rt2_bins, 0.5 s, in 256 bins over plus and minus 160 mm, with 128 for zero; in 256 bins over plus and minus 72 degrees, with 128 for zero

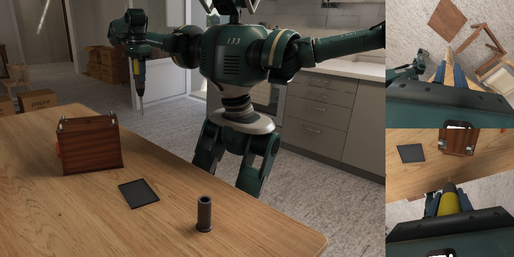R 314 -224 347, 0 -1 -100, -17 -99 1, 37. L 239 623 230, -1 -1 -100, 93 36 -1, 20. Base. Camera 997 633 577, -70 -61 -38, -66 76 1

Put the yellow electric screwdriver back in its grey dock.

0 128 128 128 128 128 128 253 128 128 128 128 128 128 209 126 146 132
